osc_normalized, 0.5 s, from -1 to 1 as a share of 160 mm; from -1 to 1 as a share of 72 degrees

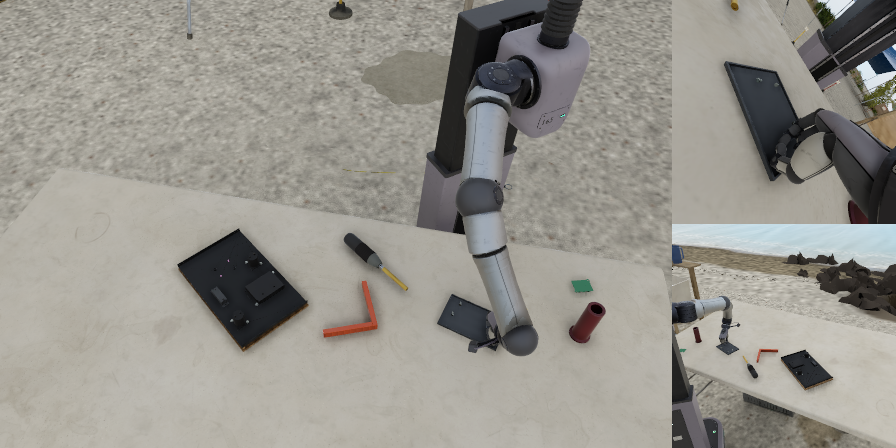R 400 -304 1, -1 1 -100, -86 51 1, 0, tips 15 34 90, 16 46 91, 6 38 53, -8 36 47. Base. Camera 794 -891 1125, -59 28 -76, 44 90 -1

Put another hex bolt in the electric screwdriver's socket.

[-0.004, -0.003, 0.146, 0.000, 0.000, 0.000, 1.00, -0.001, -0.007, 0.001, -0.001, 0.006, 0.001, 0.000, -0.007, 0.012, 0.000, -0.006, 0.015, 0.000, 0.000, 0.000]
